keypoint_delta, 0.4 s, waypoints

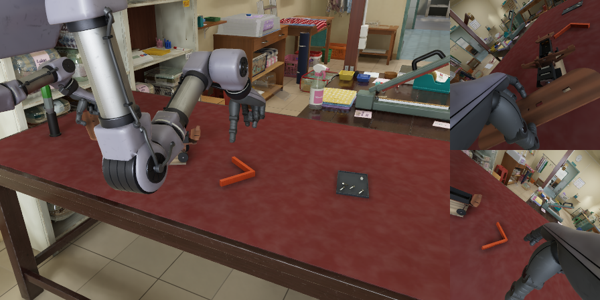R 44 389 943, 0 100 0, 46 0 89, 96, tips 15 -12 123, 26 106 124, 5 106 125, -11 40 66, -27 38 59. L -473 495 1280, -1 100 -1, -84 -1 -54, 35, tips 17 -12 113, 24 -79 114, 5 -45 63, -12 -43 56, -28 -41 50. Base. Camera 1391, 0 43 90, 100 1 0

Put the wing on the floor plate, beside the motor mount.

R500500500500500500500500500t499501500i500500500m500500500r500501500l500500500 L550485495512500511491499487t502476494i498520493m500500501r500500500l500500500 B500500500
